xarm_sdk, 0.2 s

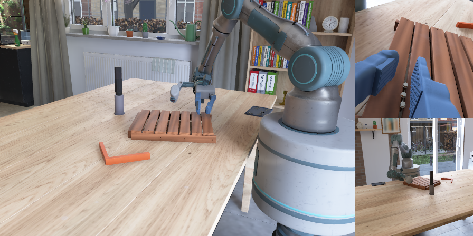R 426 -141 63, -31 88 -37, 94 33 1, 20. Base. Camera 66 942 405, 37 -87 -32, -92 -40 3
arm.set_servo_cartesian([425.7, -141.2, 63.1, 179.2, -68.0, 110.1])
arm.set_gripper_position(192)
base.move(0.0, 0.0, 0.0)

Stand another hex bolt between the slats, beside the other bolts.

arm.set_servo_cartesian([425.9, -141.2, 63.3, 179.2, -68.1, 110.1])
arm.set_gripper_position(208)
